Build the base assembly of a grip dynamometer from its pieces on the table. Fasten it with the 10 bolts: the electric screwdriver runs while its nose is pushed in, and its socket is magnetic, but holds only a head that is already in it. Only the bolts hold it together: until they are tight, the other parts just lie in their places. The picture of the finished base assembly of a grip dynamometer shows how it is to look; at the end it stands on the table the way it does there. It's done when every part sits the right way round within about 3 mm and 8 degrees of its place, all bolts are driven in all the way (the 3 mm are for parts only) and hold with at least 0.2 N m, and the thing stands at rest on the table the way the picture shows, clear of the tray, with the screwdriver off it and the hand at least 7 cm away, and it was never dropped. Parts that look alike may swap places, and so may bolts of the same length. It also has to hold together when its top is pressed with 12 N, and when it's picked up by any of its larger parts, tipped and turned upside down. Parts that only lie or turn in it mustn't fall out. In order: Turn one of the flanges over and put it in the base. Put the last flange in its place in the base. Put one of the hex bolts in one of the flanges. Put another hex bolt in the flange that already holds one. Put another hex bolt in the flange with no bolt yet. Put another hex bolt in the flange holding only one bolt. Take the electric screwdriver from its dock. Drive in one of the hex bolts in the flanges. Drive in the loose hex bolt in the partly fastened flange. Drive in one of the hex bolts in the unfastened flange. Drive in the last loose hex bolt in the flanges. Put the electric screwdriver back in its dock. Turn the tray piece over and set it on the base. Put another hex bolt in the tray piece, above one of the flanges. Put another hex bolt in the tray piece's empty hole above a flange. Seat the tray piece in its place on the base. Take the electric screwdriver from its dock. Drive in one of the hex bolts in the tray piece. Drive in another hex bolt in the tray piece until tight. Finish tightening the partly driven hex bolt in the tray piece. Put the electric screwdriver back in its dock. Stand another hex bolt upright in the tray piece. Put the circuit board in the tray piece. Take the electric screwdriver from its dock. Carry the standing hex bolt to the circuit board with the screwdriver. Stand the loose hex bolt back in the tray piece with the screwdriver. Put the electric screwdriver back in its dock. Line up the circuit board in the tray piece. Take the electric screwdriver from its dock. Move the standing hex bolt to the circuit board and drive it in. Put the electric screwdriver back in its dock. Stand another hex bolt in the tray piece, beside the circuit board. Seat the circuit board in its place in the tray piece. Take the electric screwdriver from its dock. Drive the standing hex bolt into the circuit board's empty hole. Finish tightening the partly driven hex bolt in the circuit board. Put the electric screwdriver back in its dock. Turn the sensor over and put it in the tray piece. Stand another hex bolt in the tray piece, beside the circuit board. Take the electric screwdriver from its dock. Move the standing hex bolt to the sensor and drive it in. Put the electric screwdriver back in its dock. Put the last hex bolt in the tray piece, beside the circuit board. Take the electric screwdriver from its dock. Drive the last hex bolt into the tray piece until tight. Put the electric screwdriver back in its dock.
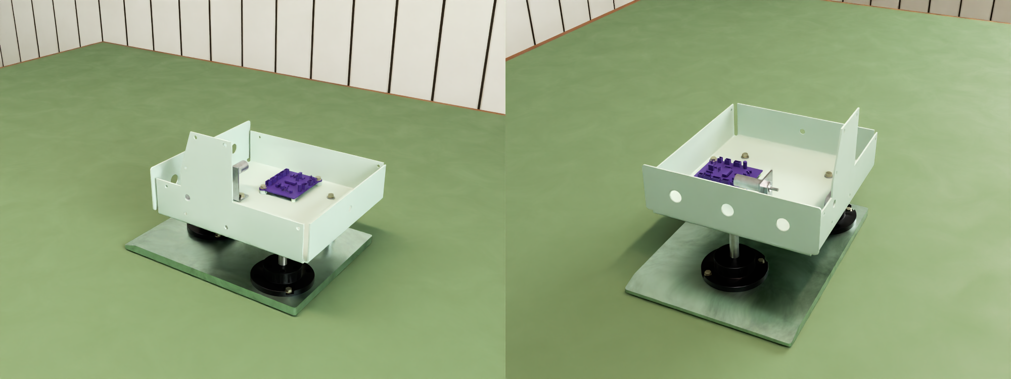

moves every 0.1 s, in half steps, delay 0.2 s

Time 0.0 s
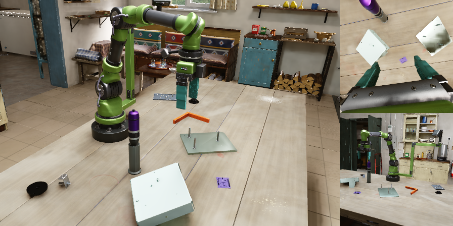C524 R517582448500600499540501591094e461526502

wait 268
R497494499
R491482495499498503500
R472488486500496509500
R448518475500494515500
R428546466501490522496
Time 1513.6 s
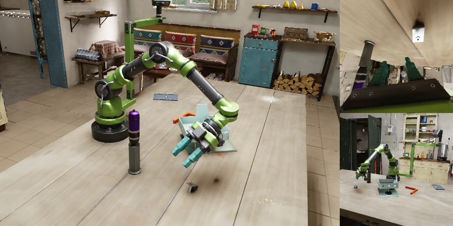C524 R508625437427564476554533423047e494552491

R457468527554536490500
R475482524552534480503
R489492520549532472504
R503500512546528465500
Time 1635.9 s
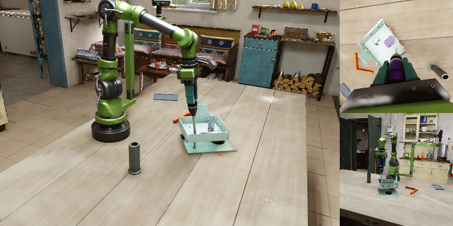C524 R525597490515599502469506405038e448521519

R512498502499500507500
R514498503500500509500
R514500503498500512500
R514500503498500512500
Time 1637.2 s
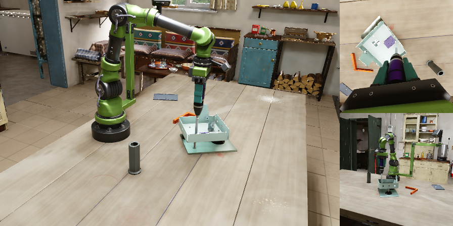C524 R532597491499600500468499405038e458524510

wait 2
R500498500
R501496502500494500500
R501496502500480500500
R500496500500464500500
R500496500500452500500
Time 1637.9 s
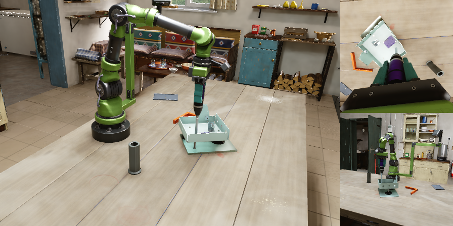C524 R532596492499600500475499403038e458524510

R501496502500446500500
R501498502500444500500
R500498500500448500500
R498500501500454500500
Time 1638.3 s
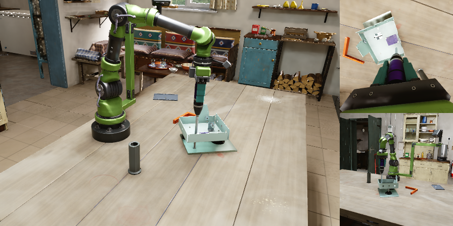C524 R532596492499600499512499401038e458524510

R500500500500466500500
R500500500500482500500
hold
hold
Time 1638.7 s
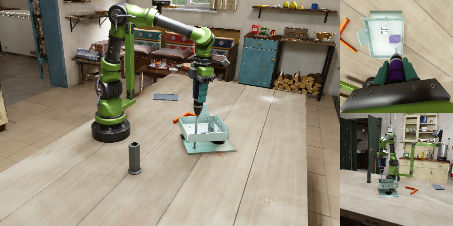C524 R532596492499600499537499407038e458524510

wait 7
R500500500500504500500
R500500500500510500500
R500498500500514500500
R500498500500516500500
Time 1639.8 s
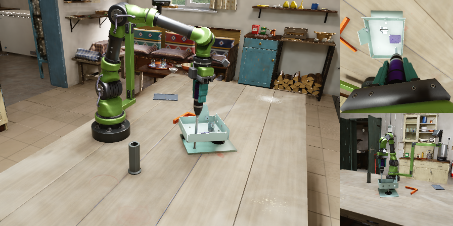C524 R532596492499600499534499406038e458524510

R500496500500516500500
R500496500500516500500
R500496500500516500500
R502496499500514500500
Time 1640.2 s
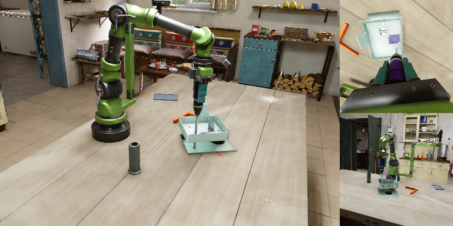C524 R532596492499600499524499403038e458524510

R502494499500514500500
R500496500500516500500
R500496500500516500500
R500496500500516500500
